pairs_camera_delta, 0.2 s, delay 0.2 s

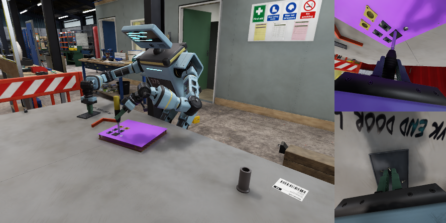R -589 4 1554, 0 95 32, 94 11 -33, 9. L -272 25 1116, -72 66 20, 3 32 -95, 30. Base. Camera 523, 0 -95 -32

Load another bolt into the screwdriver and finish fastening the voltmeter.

R: position x=+0 y=+5 z=+1 grip=+1 | L: position x=-1 y=+5 z=+2 rotation rx=+0.0 ry=+0.1 rz=-0.1 grip=-30 | base forward=+0 left=+0 turn_left=+0.0
